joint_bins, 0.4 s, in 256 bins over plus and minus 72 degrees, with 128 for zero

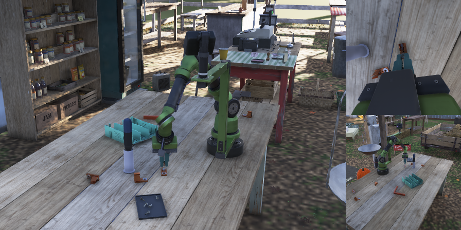R joints -52 32 22 105 -48 72 135, 176 327 58, 13 -30 -95, -91 -41 0, 8. Camera -346 1702 771, 32 -89 -33, -94 -34 1

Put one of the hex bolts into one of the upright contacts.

128 130 127 128 128 125 130 0
